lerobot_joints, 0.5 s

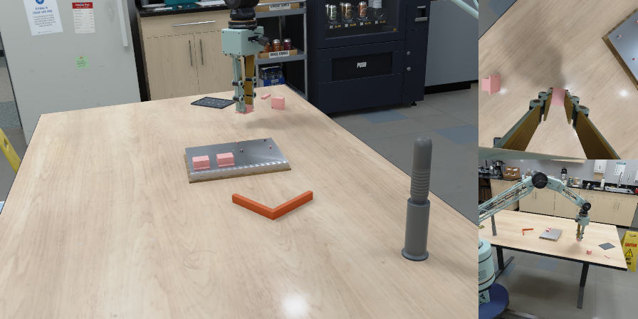R joints 111 54 67 3 59 -11, -309 -914 73, 5 -2 -100, 98 -21 5, 32. Torso joints 5. Base. Camera 1176 -189 550, -82 -42 -38, -43 90 -6
{"j1.pos": 111.2, "j2.pos": 54.2, "j3.pos": 67.3, "j4.pos": 3.4, "j5.pos": 59.3, "j6.pos": -10.8, "grip.pos": 18, "t1.pos": 5.5, "forward.pos": 0.0, "left.pos": 0.0, "turn_left.pos": 0.0}

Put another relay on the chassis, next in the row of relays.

{"j1.pos": 116.4, "j2.pos": 52.8, "j3.pos": 68.3, "j4.pos": 24.5, "j5.pos": 68.5, "j6.pos": -22.8, "grip.pos": 0, "t1.pos": 5.4, "forward.pos": 0.0, "left.pos": 0.0, "turn_left.pos": 0.0}
